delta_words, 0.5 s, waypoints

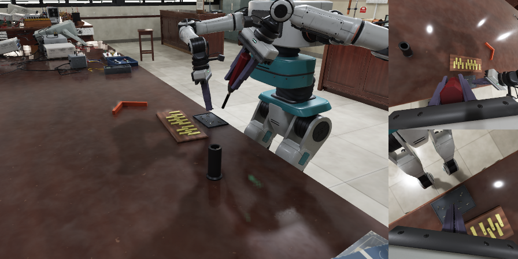R 62 429 1202, 19 98 -4, -22 0 -98, 2. L 124 252 957, -46 85 26, -45 -48 75, 33. Base. Camera 489, 0 40 91, 100 0 0

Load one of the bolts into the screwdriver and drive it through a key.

R left 5 up 4 away 2 tipnear 11 cw 27 tipright 22 close 2 L left 21 down 1 away 102 tipaway 0 close 33 B500500500
